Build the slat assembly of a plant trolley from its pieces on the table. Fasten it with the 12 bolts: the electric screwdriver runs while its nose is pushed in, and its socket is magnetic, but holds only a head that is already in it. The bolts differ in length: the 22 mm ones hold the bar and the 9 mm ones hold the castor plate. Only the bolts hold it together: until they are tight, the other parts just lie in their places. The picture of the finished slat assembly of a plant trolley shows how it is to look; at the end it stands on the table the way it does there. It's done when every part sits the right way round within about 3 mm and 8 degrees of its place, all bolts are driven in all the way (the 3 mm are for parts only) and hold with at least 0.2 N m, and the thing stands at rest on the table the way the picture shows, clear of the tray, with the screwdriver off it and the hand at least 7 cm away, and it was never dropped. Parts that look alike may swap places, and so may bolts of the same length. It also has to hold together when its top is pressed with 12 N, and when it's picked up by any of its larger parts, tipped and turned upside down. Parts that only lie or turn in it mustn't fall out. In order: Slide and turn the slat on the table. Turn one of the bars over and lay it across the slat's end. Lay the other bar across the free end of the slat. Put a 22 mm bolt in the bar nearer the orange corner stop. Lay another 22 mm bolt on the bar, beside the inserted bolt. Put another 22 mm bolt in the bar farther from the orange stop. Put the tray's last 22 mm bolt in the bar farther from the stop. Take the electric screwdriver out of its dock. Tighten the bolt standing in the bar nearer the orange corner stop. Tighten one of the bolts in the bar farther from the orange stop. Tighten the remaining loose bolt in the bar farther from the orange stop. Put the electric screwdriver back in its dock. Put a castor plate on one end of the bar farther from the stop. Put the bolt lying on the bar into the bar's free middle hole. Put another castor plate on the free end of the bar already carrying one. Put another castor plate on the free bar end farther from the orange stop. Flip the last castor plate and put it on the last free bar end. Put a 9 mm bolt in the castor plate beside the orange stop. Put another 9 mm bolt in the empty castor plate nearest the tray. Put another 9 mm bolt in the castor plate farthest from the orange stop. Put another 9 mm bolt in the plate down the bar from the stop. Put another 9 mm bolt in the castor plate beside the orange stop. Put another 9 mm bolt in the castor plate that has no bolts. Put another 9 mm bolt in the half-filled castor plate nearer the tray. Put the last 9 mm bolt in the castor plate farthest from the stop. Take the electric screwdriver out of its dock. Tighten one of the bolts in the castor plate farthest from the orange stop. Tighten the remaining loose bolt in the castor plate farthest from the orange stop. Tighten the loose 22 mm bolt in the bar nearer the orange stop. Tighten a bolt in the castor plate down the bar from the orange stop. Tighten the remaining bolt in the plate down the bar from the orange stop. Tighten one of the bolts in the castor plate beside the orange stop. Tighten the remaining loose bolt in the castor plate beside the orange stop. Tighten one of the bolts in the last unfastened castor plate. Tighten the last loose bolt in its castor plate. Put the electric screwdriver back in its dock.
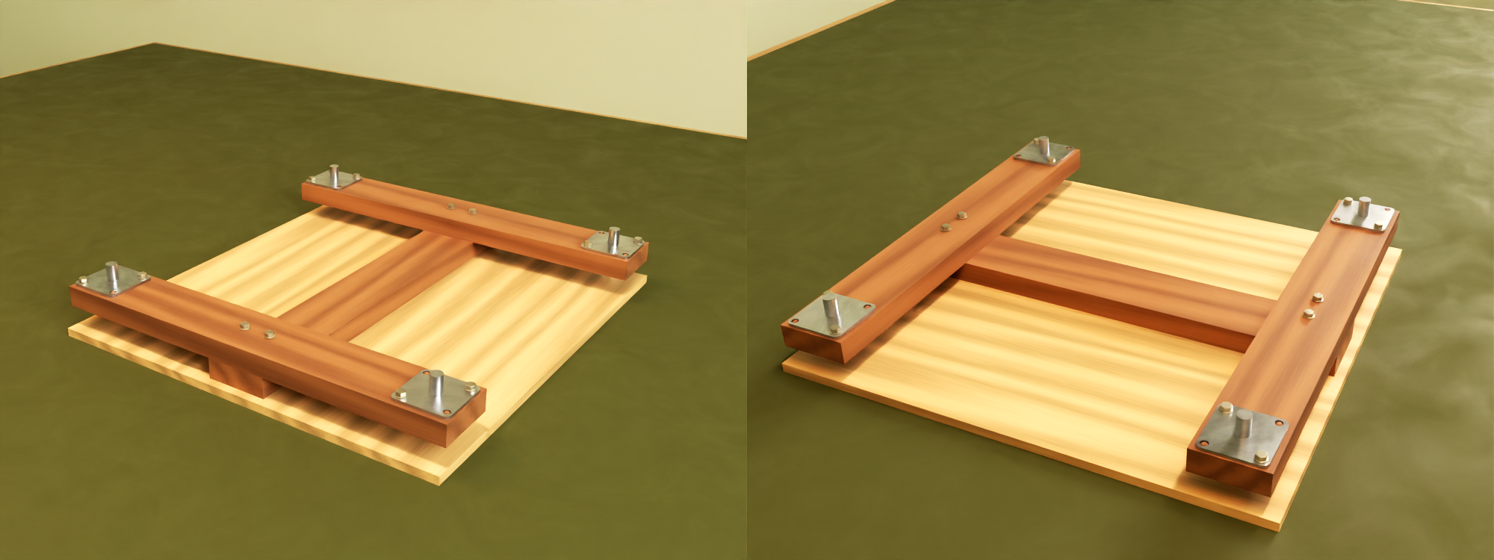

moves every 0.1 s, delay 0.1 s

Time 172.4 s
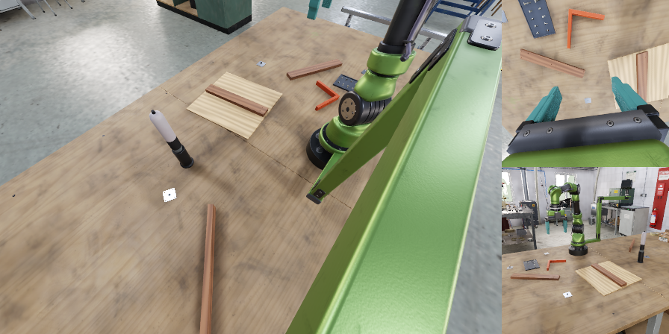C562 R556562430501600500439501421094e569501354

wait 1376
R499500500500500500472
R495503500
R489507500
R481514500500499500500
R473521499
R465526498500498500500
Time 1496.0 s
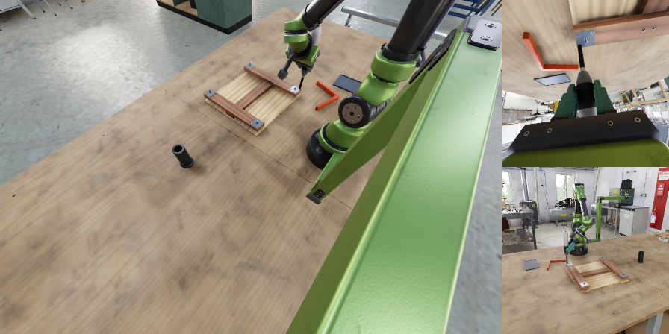C562 R553596412541573555420500560032e567499342

hold
hold
hold
hold
hold
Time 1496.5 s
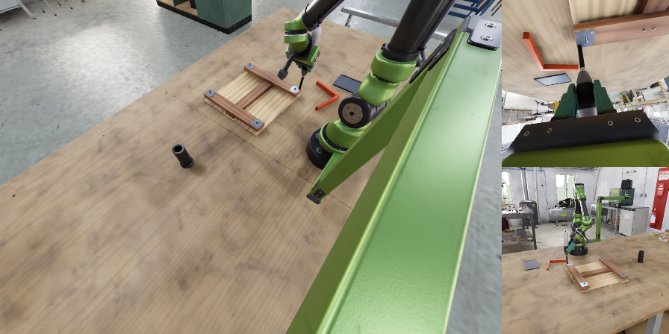C562 R553596412541573555420500560032e567499342

hold
hold
R501502500
R501499500
R500497500499501499500
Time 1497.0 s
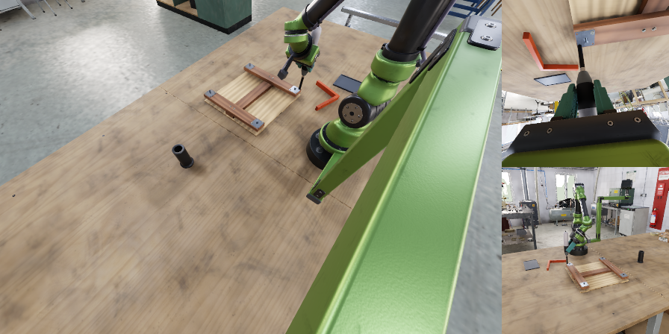C562 R553596412541573555420500560032e567499342

R498497502498501498500
R496498504496500495500
R493498505494500492500
R491499507492500489500
R490500508492500488500
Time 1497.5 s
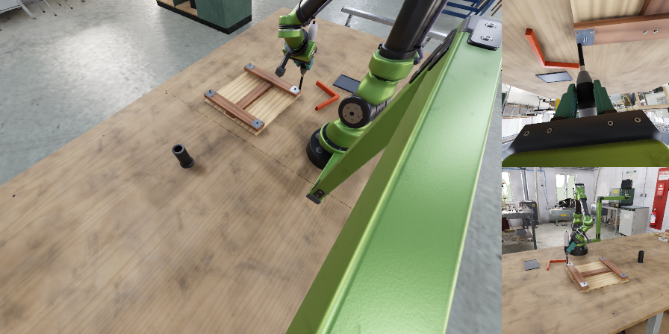C562 R551595414547573549421510560032e564499346

R490500508492500489500
R490501508491499489500
R491502508491499489500
R491503507492500489500
R492502506493500490500
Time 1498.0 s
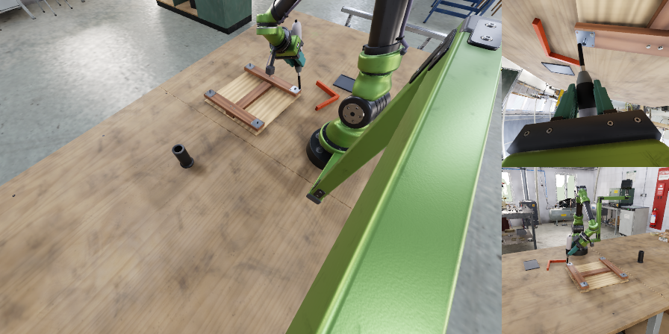C562 R546597418562569537426537556032e553504359

R494502504494500492500
R496500502497500494500
R496496500
R494490497501498500500
R489485492502497502500
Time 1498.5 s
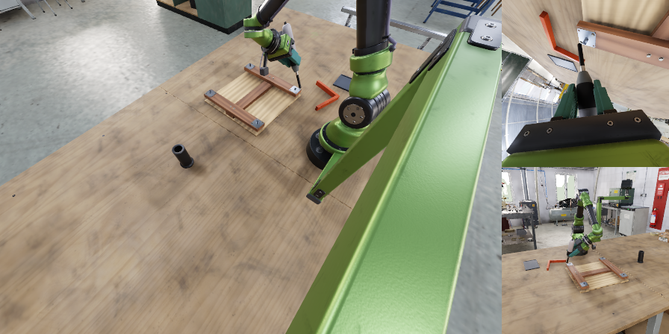C562 R543597420571563531432551552032e547509365

R483482486504497504500
R477480480505496505500
R473479474506494506500
R471480469507494507500
R471483466506493508500
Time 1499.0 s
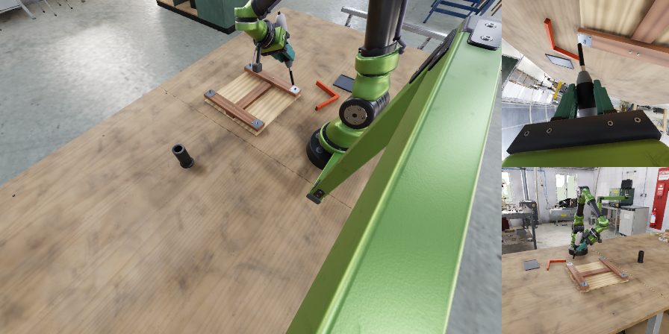C562 R533587411563565541424542550032e551504355

R473487463506493509500
R475491460506493510500
R477496458505493510500
R480501456504493510500
R484505454503493511500
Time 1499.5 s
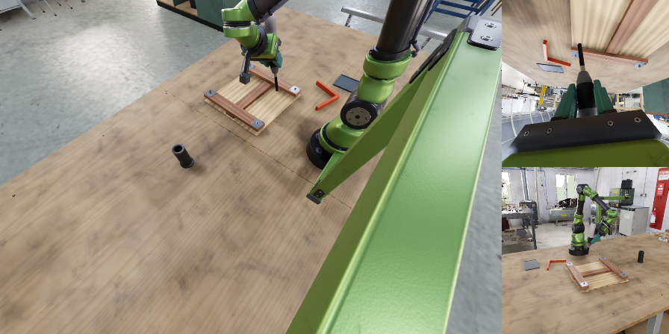C562 R518581390544569557412522542032e557500343

R488510455503493511500
R492514460502493509500
R494516468501495507500
R496514478500497506500
R497511487500498504500
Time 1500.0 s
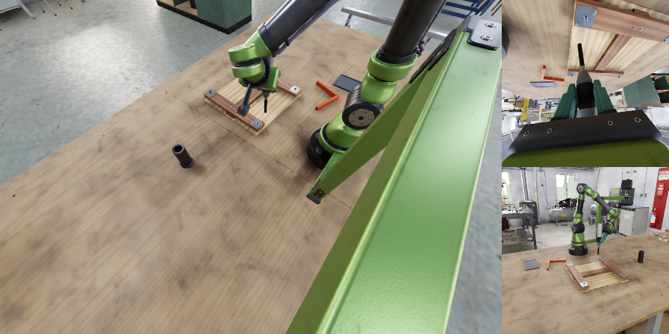C562 R512587367524573565405503531032e560499338

R498507495
R499504499
hold
R500500500
hold
